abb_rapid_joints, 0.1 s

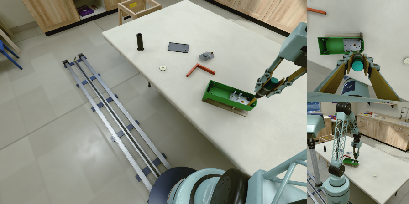R joints 29 11 135 1 35 2, 438 -230 202, 0 1 -100, -53 -85 -1, 33. Torso joints 7. Base. Head 2 57. Camera 50 213 664, 55 2 -84, 4 -100 0
MoveAbsJ [29.4,11.0,134.8,0.8,34.8,2.0], vmax, fine, tool0;
g_MoveTo 32.7;
Set_torso [6.9];
Set_base [0.0,0.0,0.0];
Set_head [2.5,56.6];

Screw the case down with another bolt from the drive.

MoveAbsJ [29.5,11.3,135.0,1.1,34.2,2.1], vmax, fine, tool0;
g_MoveTo 0.2;
